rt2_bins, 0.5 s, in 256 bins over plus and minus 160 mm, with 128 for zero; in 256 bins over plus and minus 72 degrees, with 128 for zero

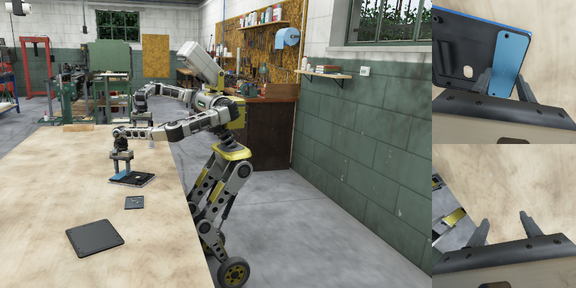R 409 -170 931, 0 -1 -100, 94 -34 0, 66. L 559 60 787, 0 0 -100, 76 -65 0, 52. Base. Camera 746 1672 1395, -38 -88 -28, -92 39 2

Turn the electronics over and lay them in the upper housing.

0 128 128 128 128 128 128 102 128 128 128 128 128 128 100 128 128 128
